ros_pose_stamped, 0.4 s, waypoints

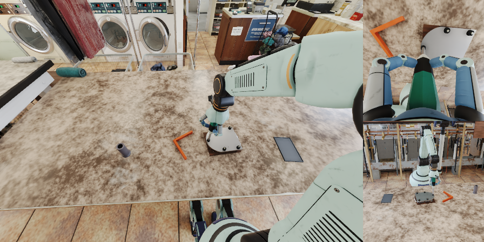R 387 42 155, 2 0 -100, -35 -94 -1, 29, tips 0 -22 131, 19 11 131, -21 12 131. Base. Camera 55 206 639, 62 -3 -78, -4 -100 0
pose: {position: {x: 0.3867, y: 0.0422, z: 0.1549}, orientation: {x: -0.984, y: 0.177, z: -0.011, w: 0.001}}
gripper: {position: 0.0293}
thumb: {thumb_x: 0.0000, thumb_y: -0.0224, thumb_z: 0.1310}
index: {index_x: 0.0187, index_y: 0.0107, index_z: 0.1314}
middle: {middle_x: -0.0205, middle_y: 0.0124, middle_z: 0.1307}
base: {forward: 0.0000, left: 0.0000, turn_left: 0.000}

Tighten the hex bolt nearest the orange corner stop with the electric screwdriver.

pose: {position: {x: 0.3869, y: 0.0423, z: 0.1413}, orientation: {x: -0.984, y: 0.177, z: -0.010, w: 0.002}}
gripper: {position: 0.0143}
thumb: {thumb_x: 0.0000, thumb_y: -0.0046, thumb_z: 0.1196}
index: {index_x: -0.0064, index_y: -0.0043, index_z: 0.1102}
middle: {middle_x: 0.0034, middle_y: -0.0016, middle_z: 0.1127}
base: {forward: 0.0000, left: -0.0002, turn_left: 0.000}
